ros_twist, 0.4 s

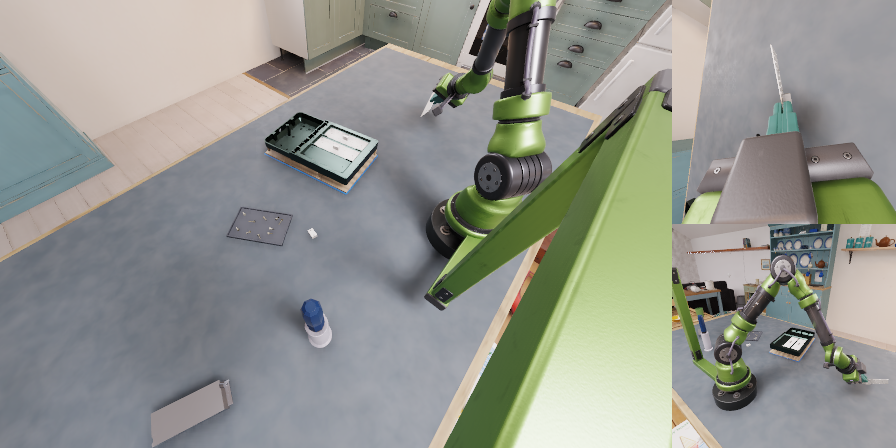R 320 -408 67, 58 -47 -66, -82 -35 -46, 1. Camera 27 448 533, 36 -41 -84, -75 -67 0

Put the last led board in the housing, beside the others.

twist: {linear: {x: 0.041, y: 0.123, z: 0.017}, angular: {x: -0.66, y: 0.64, z: 0.78}}
gripper: {position: 0.000}
